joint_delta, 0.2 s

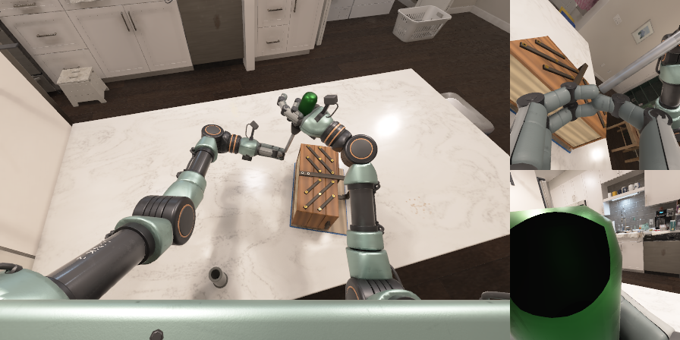R joints 9 0 106 77 -48 33, 609 -71 406, 68 72 13, 73 -67 -11, 0, tips 0 5 137, 12 -31 60, -12 -32 62. L joints 39 -10 39 73 -89 36, 558 -96 225, -15 -98 -16, -68 -2 74, 0, tips 0 5 128, 12 -5 130, -12 -4 130. Torso joints 796. Base. Head 0 56. Camera 126 -1 785, 56 0 -83, 0 -100 0

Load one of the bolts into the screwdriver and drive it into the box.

R500500504490497511500t500513493i500542460m500542458 L505499492500502497500t500498499i500500500m500501499 B500500500 E500500
